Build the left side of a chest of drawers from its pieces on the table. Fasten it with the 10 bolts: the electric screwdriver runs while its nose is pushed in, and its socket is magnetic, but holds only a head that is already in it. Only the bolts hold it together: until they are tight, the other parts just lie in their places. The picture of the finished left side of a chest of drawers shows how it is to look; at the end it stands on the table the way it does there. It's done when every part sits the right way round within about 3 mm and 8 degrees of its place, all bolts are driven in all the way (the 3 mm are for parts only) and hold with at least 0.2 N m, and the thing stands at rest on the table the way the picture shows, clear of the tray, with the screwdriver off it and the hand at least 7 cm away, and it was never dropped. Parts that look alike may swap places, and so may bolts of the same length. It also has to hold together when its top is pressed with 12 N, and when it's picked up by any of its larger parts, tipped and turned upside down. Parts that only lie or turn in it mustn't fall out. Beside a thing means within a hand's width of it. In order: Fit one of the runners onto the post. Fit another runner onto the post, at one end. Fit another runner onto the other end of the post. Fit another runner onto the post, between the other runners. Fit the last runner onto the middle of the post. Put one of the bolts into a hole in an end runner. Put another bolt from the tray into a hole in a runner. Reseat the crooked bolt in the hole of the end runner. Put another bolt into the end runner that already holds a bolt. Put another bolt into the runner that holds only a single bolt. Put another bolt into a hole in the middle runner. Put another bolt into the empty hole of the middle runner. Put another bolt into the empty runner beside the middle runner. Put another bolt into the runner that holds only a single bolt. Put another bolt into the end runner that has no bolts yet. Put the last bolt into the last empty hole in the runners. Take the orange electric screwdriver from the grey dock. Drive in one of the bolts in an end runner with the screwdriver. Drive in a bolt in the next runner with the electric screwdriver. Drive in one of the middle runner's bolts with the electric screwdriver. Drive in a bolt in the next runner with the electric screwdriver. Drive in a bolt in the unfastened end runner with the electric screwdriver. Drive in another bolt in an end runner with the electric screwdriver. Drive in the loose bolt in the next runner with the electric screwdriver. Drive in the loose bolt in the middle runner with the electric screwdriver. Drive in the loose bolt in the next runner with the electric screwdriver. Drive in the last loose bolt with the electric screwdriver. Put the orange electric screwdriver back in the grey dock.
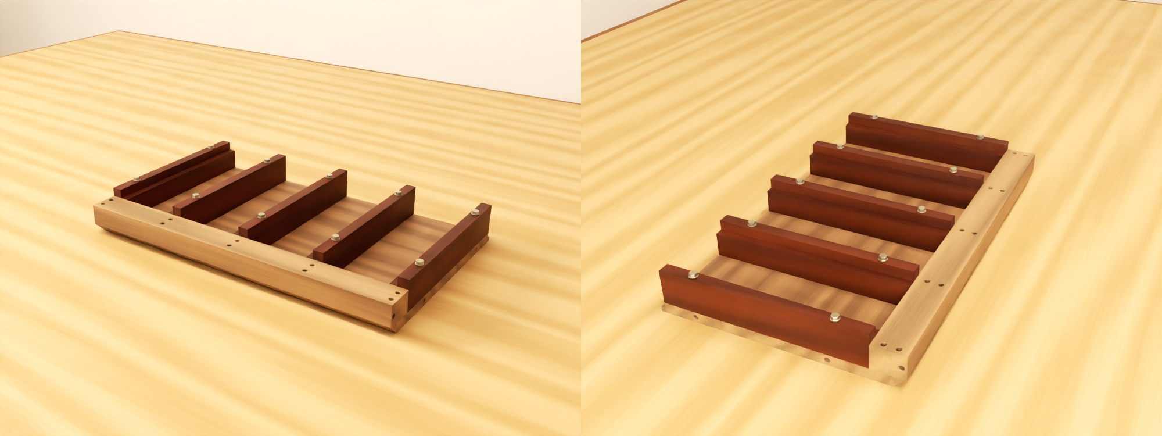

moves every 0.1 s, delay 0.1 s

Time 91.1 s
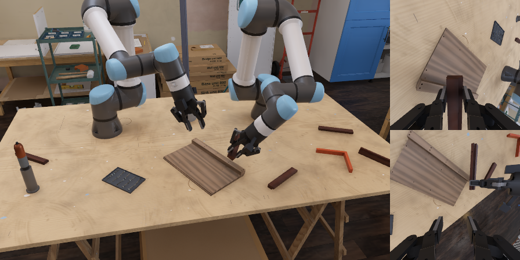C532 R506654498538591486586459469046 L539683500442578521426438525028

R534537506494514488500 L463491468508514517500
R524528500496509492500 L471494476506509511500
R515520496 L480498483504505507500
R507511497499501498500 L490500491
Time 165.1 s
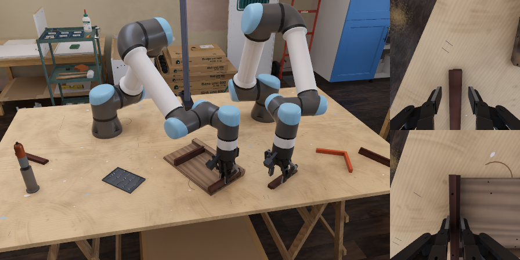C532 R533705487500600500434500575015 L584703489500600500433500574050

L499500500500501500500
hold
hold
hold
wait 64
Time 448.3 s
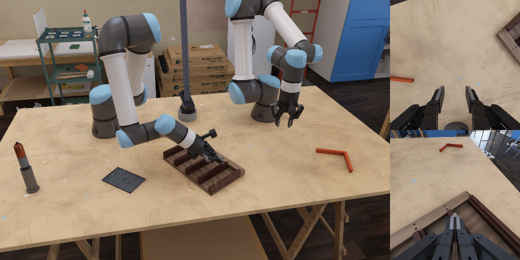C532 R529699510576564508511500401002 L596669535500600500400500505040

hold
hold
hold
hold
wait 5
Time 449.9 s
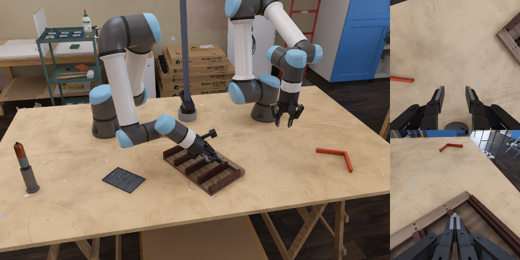C532 R529699510576564508511500401002 L596669535500600500400500505040

hold
hold
hold
hold
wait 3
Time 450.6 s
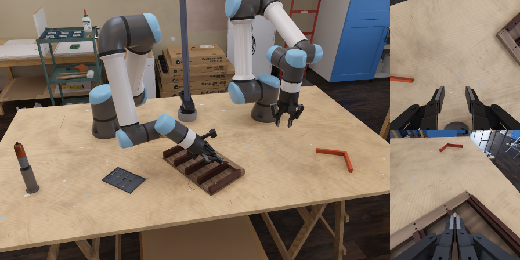C532 R529699510576564508511500401002 L596669535500600500400500505040

hold
hold
hold
hold
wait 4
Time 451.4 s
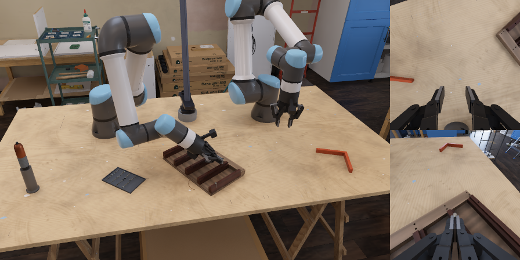C532 R529699510576564508511500401002 L596669535500600500400500505040

hold
hold
hold
hold
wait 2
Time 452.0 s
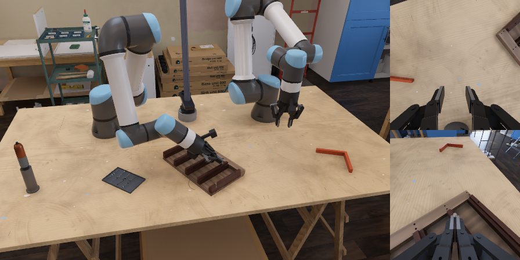C532 R529699510576564508511500401002 L596669535500600500400500505040

hold
hold
hold
hold
hold
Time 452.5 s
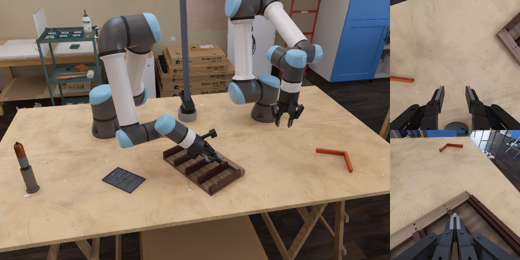C532 R529699510576564508511500401002 L596669535500600500400500505040

hold
hold
hold
hold
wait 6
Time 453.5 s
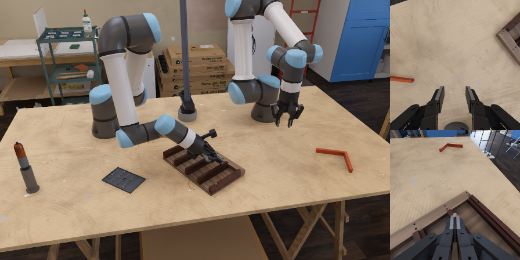C532 R529699510576564508511500401002 L596669535500600500400500505040

hold
hold
hold
hold
hold
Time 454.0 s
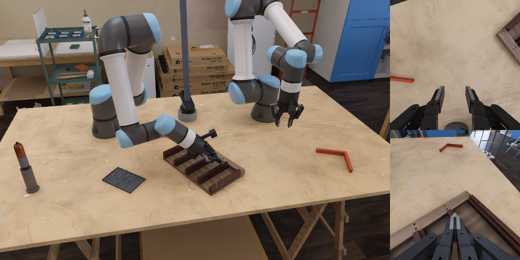C532 R529699510576564508511500401002 L596669535500600500400500505040

hold
hold
hold
hold
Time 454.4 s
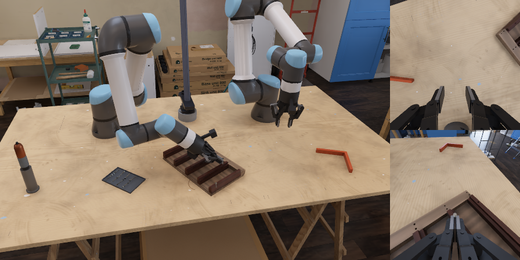C532 R529699510576564508511500401002 L596669535500600500400500505040

hold
hold
hold
hold
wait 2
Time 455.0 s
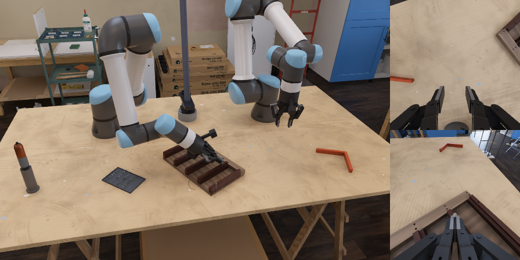C532 R529699510576564508511500401002 L596669535500600500400500505040

hold
hold
hold
hold
hold
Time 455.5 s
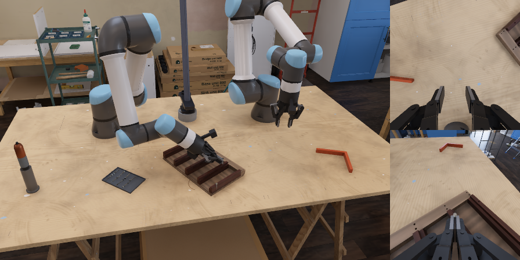C532 R529699510576564508511500401002 L596669535500600500400500505040

hold
hold
hold
hold
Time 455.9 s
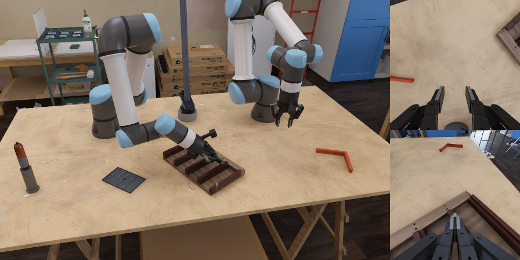C532 R529699510576564508511500401002 L596669535500600500400500505040

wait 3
R500500500500500500514
R500500500500500500505
hold
hold
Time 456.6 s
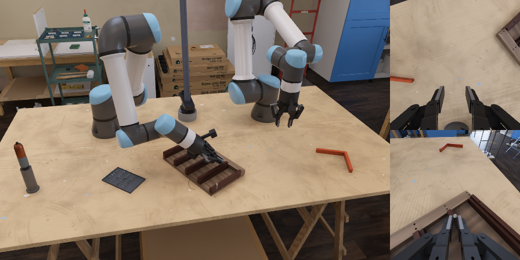C532 R529699510576564508511500401011 L596669535500600500400500505040

hold
hold
hold
hold
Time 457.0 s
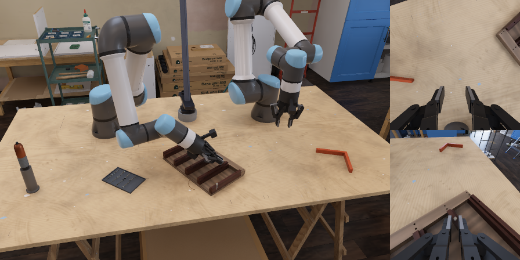C532 R529699510576564508511500401011 L596669535500600500400500505040

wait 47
R497494499 L494503496499502499500
R494488498500500500504 L486506491498504499503
R492483489498497505500 L475511484497509499503
R492481478495493510500 L466515477494514498493
R492483466491487516500 L459517474492518498500
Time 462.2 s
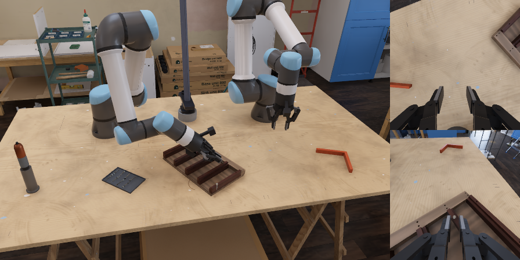C532 R527695508575566508512499401015 L590672531501600498401501512044

R492490458488483522500 L456517474490522498500
R494496454485482524500 L456518474488524499500
R496500454484483522500 L455520473488525501496
R498506463487488516504 L455520472488525502500
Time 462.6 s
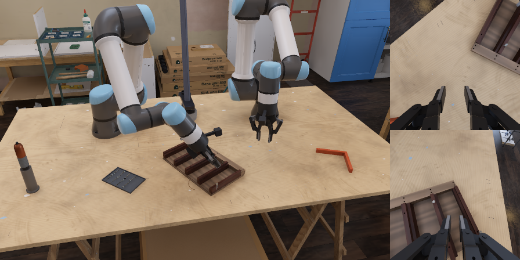C532 R524691491552585510536489407015 L572680519502599485409508541036

R499510475491493510500 L456521472488524502500
R499512487495497505500 L459524472490521503500
R500509495498499502497 L462527472492518503500
R500505498 L470530477494512503500
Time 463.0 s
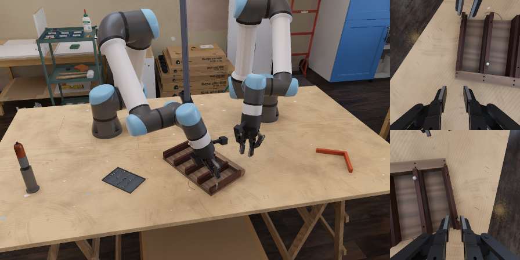C532 R523694480536593504550485415019 L553689507492596472428514568032

L482529484496506502503
R500501500 L491525489497502502503
L495519493498501501495
L498512496
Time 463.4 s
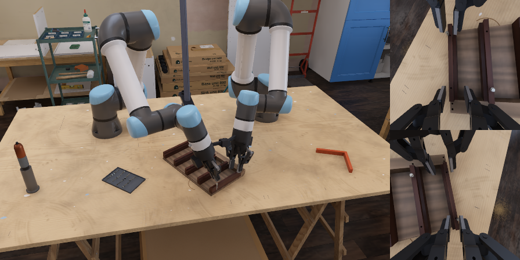C532 R523695479536593504550484415016 L544701499486594468436516575035

L500508497
L500505498
hold
hold
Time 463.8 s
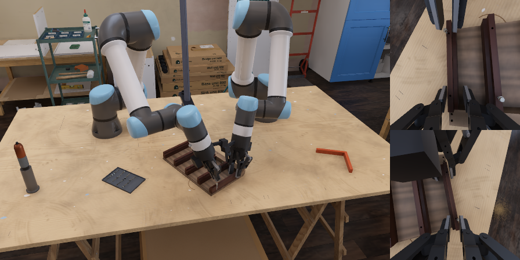C532 R523695480536593504550484415016 L543705498486593467436516575031

hold
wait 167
R501500498502500502500 L500500500501500500503
R503501495506499506500 L501500500501500501500
R504503493510498510503 L501500499502499503496
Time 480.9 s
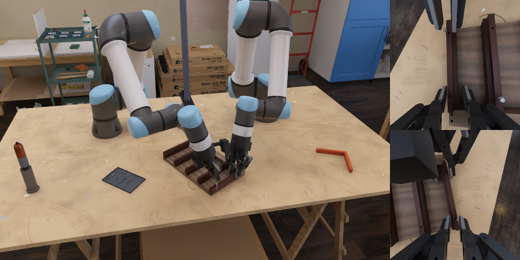C532 R524695479534594506551487415016 L543705498486594468436516575034

R503506494511498511500 L501501498504499504500
R502507497508499508496 L500500498505499505494
R502507499504499504500 L501500499506499506500
R501506500 L501500499506499505500
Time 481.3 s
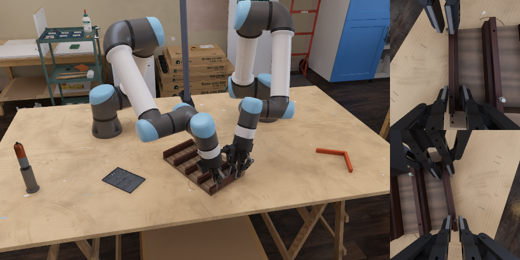C532 R525698477521596519553505415015 L544706497480594473434507575025

R500505500 L500501499504499504500
R499503500
L500500500501500501500
R500500500
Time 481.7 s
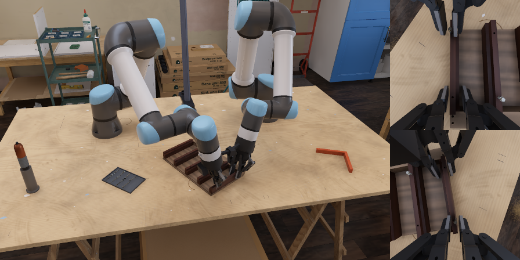C532 R525700477520596520553506416014 L544706497476594477433501574025

hold
R500500500500500500486 L500500500500500500475
R500500500
hold
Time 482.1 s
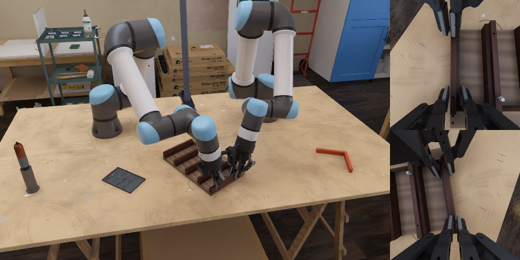C532 R525700477520596519553506416007 L544706497476594478433500574016

hold
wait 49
R500499500
R500498499
R501497499
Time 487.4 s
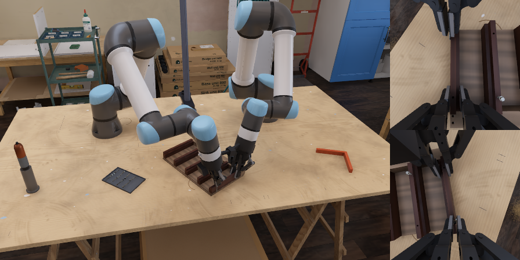C532 R525700477520596519553506416006 L544706497475594478433500575016

R501496499
R500495500
R500494499
R500494499
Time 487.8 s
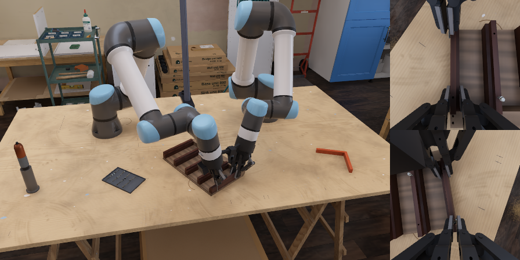C532 R525698477520596519553506416006 L544706497476594478433500574016

R500494500
R500494500
R500494500
R500494500
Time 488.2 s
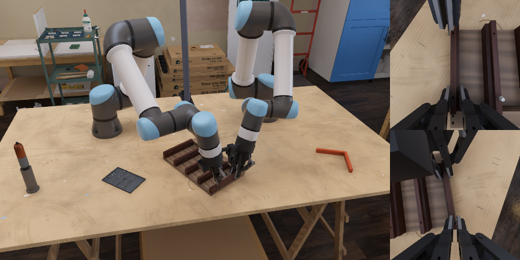C532 R525695476520596519553506416006 L544706497476594478433500574016

R501494500
R501494500
R500494500
R500495500
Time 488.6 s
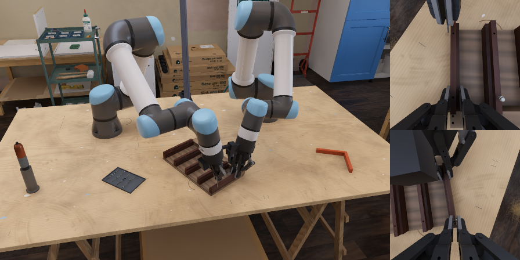C532 R525693476520596519553506416006 L544706497476594478433500574016

R500495500
hold
hold
hold
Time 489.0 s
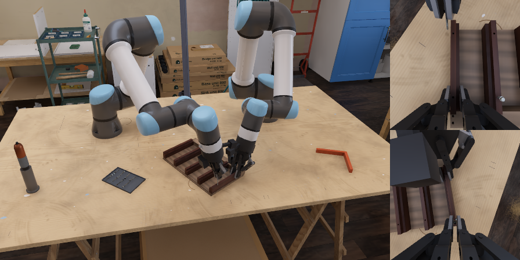C532 R525691476520596519553506416006 L544706497476594478433500574016

hold
hold
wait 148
L500501500501500500500
L500502500502500501500
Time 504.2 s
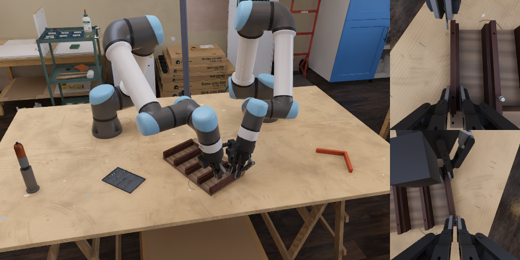C532 R525691476520596519553506416006 L544706497476594478433500574016

L500503500
hold
L500502500
hold
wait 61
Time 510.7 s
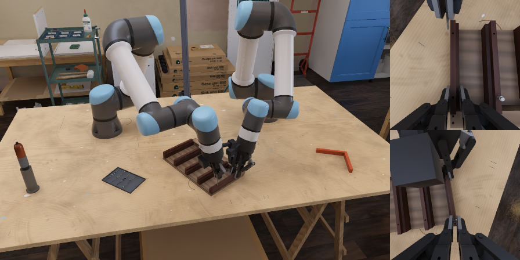C532 R525691476520596519553506416006 L544706497475595480433498574016

hold
hold
hold
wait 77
L500502500500500500517
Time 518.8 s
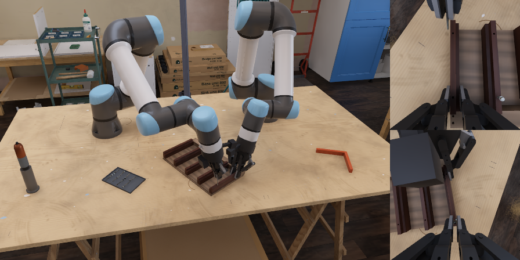C532 R525691476520596519553506416006 L544706497475595480433498574016

R499500502502500500500
R499500503504500501500 L500501501
R499501503505500501500 L502492502
R499501503504500501500 L506482504
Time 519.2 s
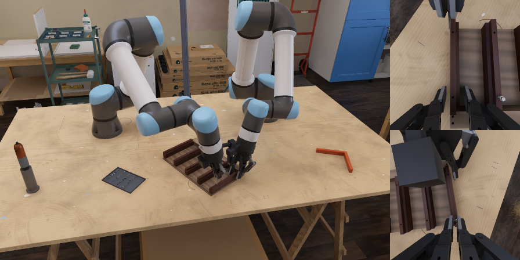C532 R525691477520595523553509416006 L544706497475595480433498574033

R500500502503500501500 L513471509501498499500
L520466515502495499500
L528466520503490497500
L534470524505486495503
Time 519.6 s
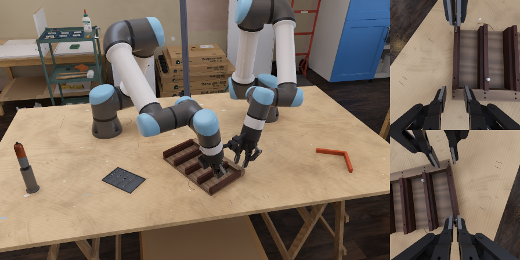C532 R525691478519595526553513416006 L551694502477595479429498571033

L538473526507482495500
R500500500 L540476528508479495500
L541479528509478494500
L542480529509478494503
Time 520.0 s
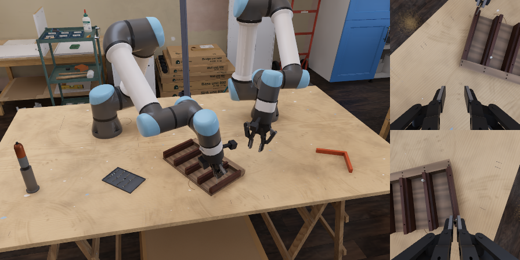C532 R525691478519595526553513416006 L567682513488598483413498549036

L542480530510478495500
L541481530510479496500
L540481528509481497500
L537483525507485498500
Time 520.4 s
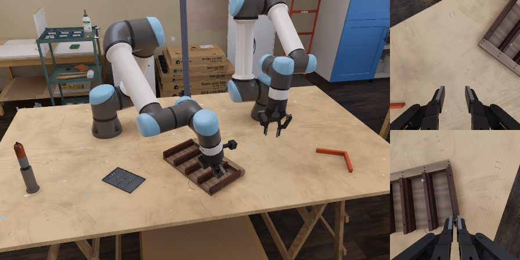C532 R525691478519595526553513416006 L584674526498600493402499519039

L529487520506489499500
L521491515504493499504
L511496509
L504499503501499499497
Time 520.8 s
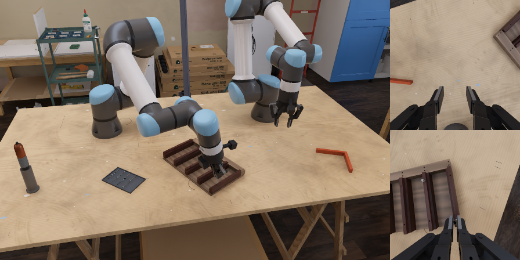C532 R525691478519595526553513416006 L595669534499600499400499505043

hold
hold
hold
hold
hold
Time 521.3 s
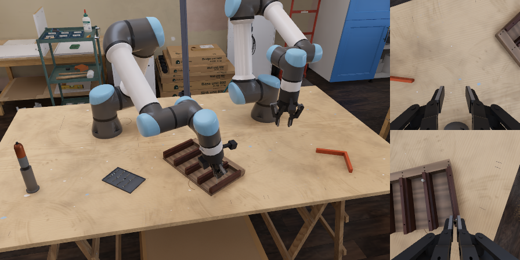C532 R525691478519595526553513416006 L595669535500600500400500505040

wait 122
R500502500
R499503500
R499503500
hold
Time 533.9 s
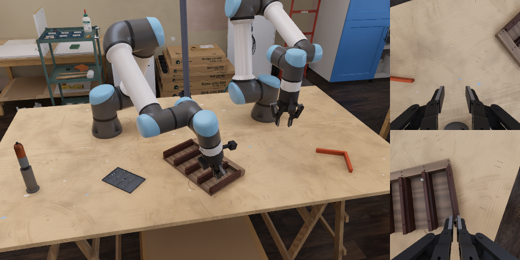C532 R525692478519595526553513416006 L595669535500600500400500505040

R500502500
hold
R500502500
R500502500
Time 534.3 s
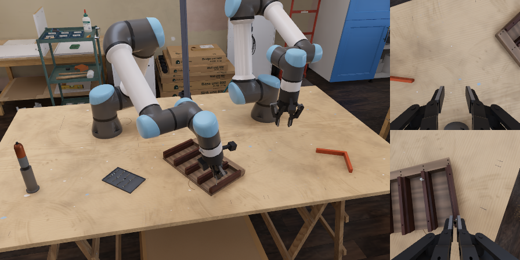C532 R525693478519595526553513416006 L595669535500600500400500505040

R500502500
R500503500
R500504500
R500505500
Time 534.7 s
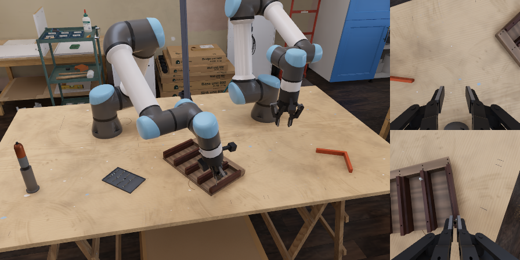C532 R525694478519595526553513416006 L595669535500600500400500505040

R500505500
R500505500
R500505500
R500505500
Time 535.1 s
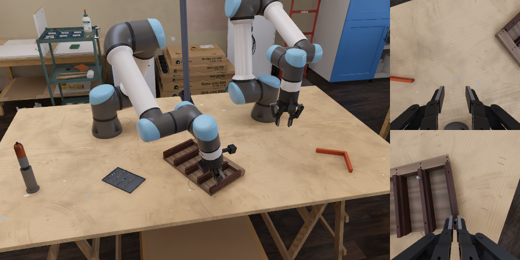C532 R525696478519595526553513416006 L595669535500600500400500505040

R500505500
R500504500
hold
hold
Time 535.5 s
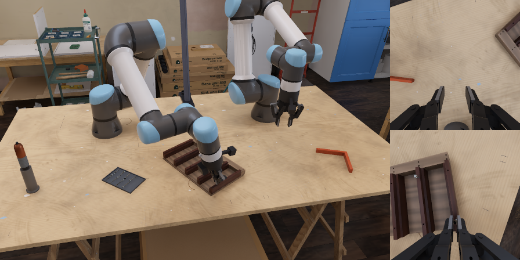C532 R524698478519595526553513416006 L595669535500600500400500505040

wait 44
R500500500500500500514
R500500500500500500508
hold
hold
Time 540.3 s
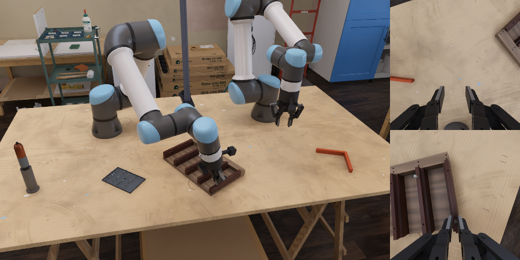C532 R525698478519595526553513416015 L595669535500600500400500505040

hold
hold
hold
hold
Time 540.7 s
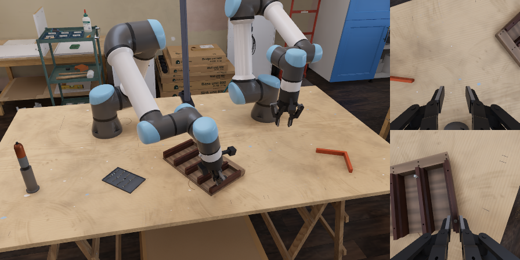C532 R525698478519595526553513416014 L595669535500600500400500505040

hold
hold
hold
hold
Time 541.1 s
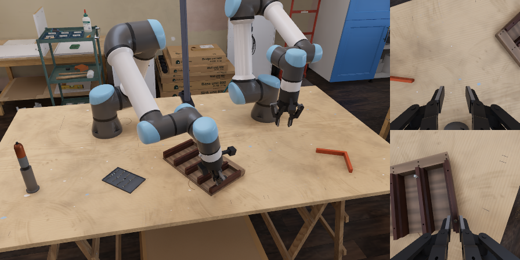C532 R525698478519595526553513416014 L595669535500600500400500505040

hold
hold
hold
hold
